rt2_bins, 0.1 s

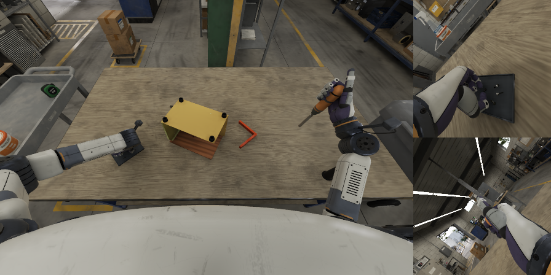R 532 -377 391, 59 78 20, 76 -63 18, 0, tips 66 95 79, 22 46 82, 5 42 78, -11 39 75, -29 49 77. L 480 423 8, 1 5 -100, -23 -97 -5, 4, tips 18 -33 107, 18 -61 108, 6 -44 74, -10 -40 66, -21 -39 59. Base. Head 0 58. Camera 120 0 719, 53 0 -85, 0 -100 0

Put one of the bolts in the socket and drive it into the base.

0 128 128 128 128 128 128 255 128 128 128 128 128 128 128 128 128 128 128 128 128 128 128 128 128 126 128 128 128 245 128 128 128 128 128 128 128 128 128 128 128 128 128 128 128 128 128 128 128 128
